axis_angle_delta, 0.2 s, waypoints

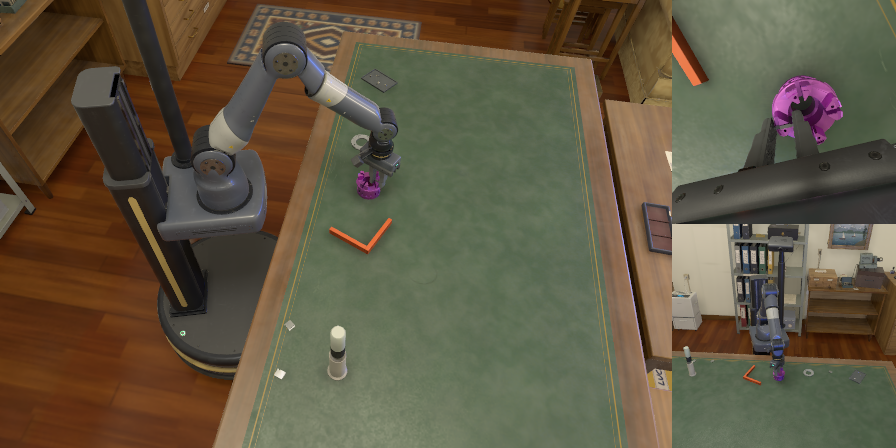R 511 -18 62, 0 0 -100, -72 69 0, 22. Base. Camera 256 -999 1205, 8 59 -80, 99 -13 0

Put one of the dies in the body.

position: -0.1 0.0 -0.2; rotation: -0.38 0.92 0.10 0.2; gripper: 0.0
base: 0.0 0.0 0.0
